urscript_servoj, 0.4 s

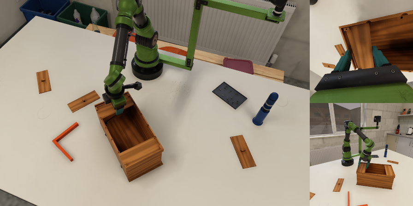R joints 5 19 16 101 -40 85 31, 371 11 159, -16 -19 -97, 62 74 -24, 64. Camera 871 370 1014, -54 -20 -82, -36 93 1
servoj([0.0952, 0.3345, 0.2707, 1.7667, -0.6912, 1.4878, 0.5460])
rq_move(82)

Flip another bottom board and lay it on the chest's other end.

servoj([0.1090, 0.3091, 0.2664, 1.8014, -0.6798, 1.4707, 0.5358])
